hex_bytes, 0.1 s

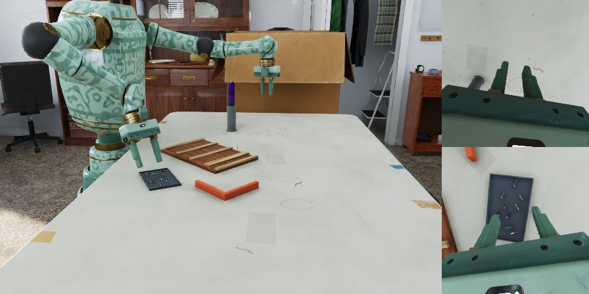R -222 397 1120, 29 91 -30, -73 0 -68, 58. L 208 307 1800, 0 100 0, 92 0 -39, 26. Base. Camera 458, 0 30 95, 100 1 0

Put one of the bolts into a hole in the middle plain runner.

7DD82E7ED8708EC740D53800800800800800800C36800800800
